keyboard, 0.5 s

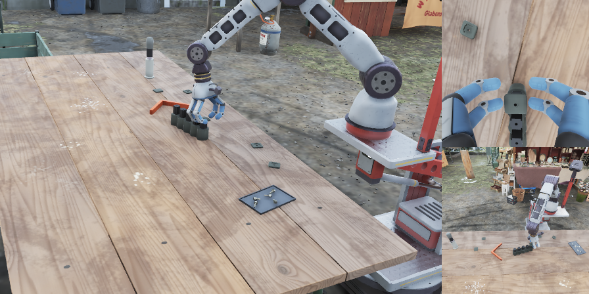R 7 705 1659, 19 97 -12, -74 6 -67, 41, tips 18 -29 130, 18 28 131, -18 29 130, -18 -28 130. Base. Camera 1544, 3 44 90, 100 -7 0

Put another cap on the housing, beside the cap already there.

> a1 r6 w1 j1 z6
